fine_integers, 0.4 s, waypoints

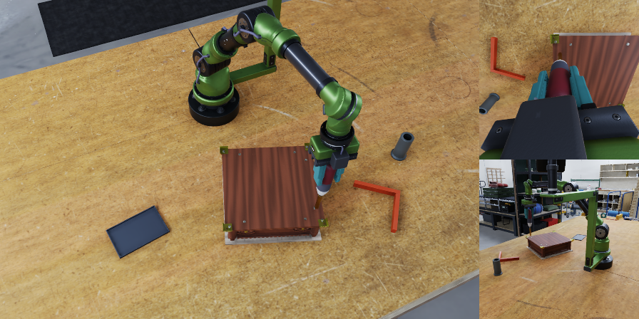R 523 78 255, 10 -3 -99, -19 -98 1, 33. Camera 943 -341 1097, -53 24 -81, 41 91 1
52343,7822,25500,31064,-2904,1655,3340

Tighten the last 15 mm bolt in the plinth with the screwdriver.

51844,7849,24758,31069,-2904,1653,2452
